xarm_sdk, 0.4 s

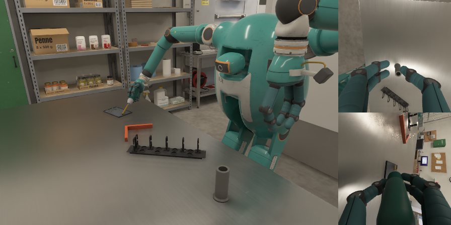R 358 -562 825, 72 56 -42, 33 26 91, 26, tips 0 -23 145, 12 21 146, -12 20 146. L 425 433 1041, 0 0 -100, 100 0 0, 22, tips 0 20 145, 12 -19 147, -12 -18 146. Base. Camera 883 732 1259, -48 -80 -36, -85 52 -2
right.set_servo_cartesian([357.7, -561.8, 824.9, 114.7, 0.2, 128.0])
right.set_gripper_position(176)
right.move_thumb(0.0, -22.6, 144.8)
right.move_index(11.5, 21.0, 145.9)
right.move_middle(-11.5, 20.2, 146.1)
left.set_servo_cartesian([424.8, 433.0, 1041.4, 179.9, 0.0, 90.1])
left.set_gripper_position(147)
left.move_thumb(0.0, 20.3, 145.0)
left.move_index(11.5, -18.8, 146.6)
left.move_middle(-11.5, -18.4, 146.2)
base.move(0.0, 0.0, 0.0)

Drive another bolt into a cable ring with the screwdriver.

right.set_servo_cartesian([367.0, -555.1, 824.1, 114.8, 0.2, 128.0])
right.set_gripper_position(75)
right.move_thumb(0.0, 5.3, 131.9)
right.move_index(11.5, -1.5, 137.1)
right.move_middle(-11.5, 0.4, 138.2)
left.set_servo_cartesian([424.6, 433.2, 1041.1, 179.9, 0.1, 90.1])
left.set_gripper_position(148)
left.move_thumb(0.0, 19.5, 145.0)
left.move_index(11.5, -18.6, 146.5)
left.move_middle(-11.5, -18.5, 146.2)
base.move(0.0, 0.1, 0.0)
